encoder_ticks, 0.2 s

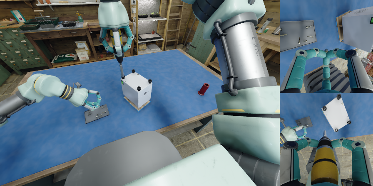R joints 126 17 -95 80 -105 129 -34, 480 -71 398, 2 -3 -100, -61 -79 1, 31, tips 0 -29 134, 21 9 133, -16 8 131. L joints 73 44 -72 108 -108 78 -19, 488 87 128, 5 -58 -81, 54 -67 52, 0, tips 0 8 133, 8 -5 133, -6 -4 133. Torso joints 293. Base. Head -19 47. Camera 102 -25 568, 65 -22 -73, -32 -95 0
3480,2246,971,2959,851,3515,1660,31,0,-29,134,21,9,133,-16,8,131,2875,2550,1231,3281,819,2941,1832,0,0,8,133,8,-5,133,-6,-4,133,293,0,0,2048,1834,2578

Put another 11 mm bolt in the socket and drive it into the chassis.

3480,2222,1017,3025,873,3501,1572,16,0,-13,124,1,-3,117,2,2,118,2822,2586,1280,3316,894,2848,1616,0,0,3,130,3,0,129,0,0,129,292,0,0,2048,1836,2578
